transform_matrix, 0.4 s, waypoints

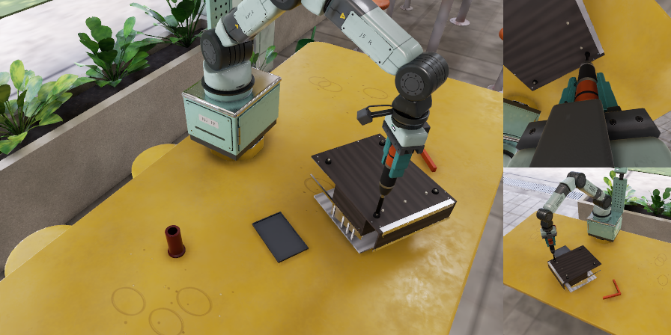R 559 -164 310, 0 1 -100, 67 -74 -1, 34. Camera 673 -879 911, -42 60 -68, 82 57 0
matrix: 0.738 0.675 0.001 0.559 0.675 -0.738 0.008 -0.164 0.006 -0.006 -1.000 0.310; gripper: 0.034

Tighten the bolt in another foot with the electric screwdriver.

matrix: 0.799 0.601 0.001 0.560 0.601 -0.799 0.009 -0.164 0.006 -0.006 -1.000 0.309; gripper: 0.000
